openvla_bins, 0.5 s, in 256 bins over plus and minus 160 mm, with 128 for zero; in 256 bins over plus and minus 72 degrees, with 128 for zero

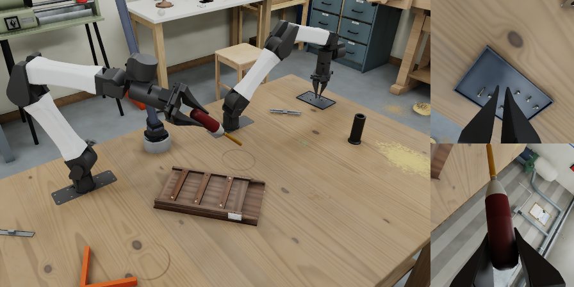R -35 -68 977, 94 35 -3, 35 -92 20, 35. L 449 -207 1579, 3 83 56, -93 -18 32, 11. Camera 782, -2 -82 -58

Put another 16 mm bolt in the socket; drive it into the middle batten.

128 128 128 128 128 128 103 144 121 144 127 60 82 37
